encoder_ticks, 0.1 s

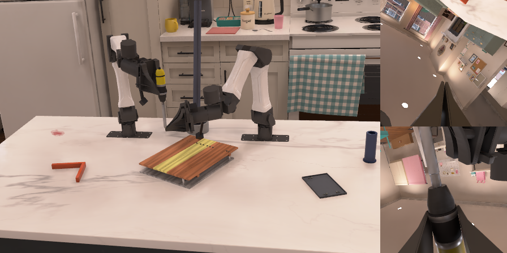R joints 27 -16 111 4 61 -5, 392 -44 1077, 55 82 -14, -83 55 -1, 32. L joints 29 6 129 -39 48 19, 390 -29 932, 32 -94 -8, 86 32 -39, 1. Camera 2036 417 1634, -90 -20 -38, -19 98 -6
2350,1868,3311,2097,2738,1989,32,2383,2119,3518,1605,2597,2261,1

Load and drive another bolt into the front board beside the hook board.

2350,1868,3311,2097,2738,1994,27,2385,2113,3526,1599,2603,2247,0
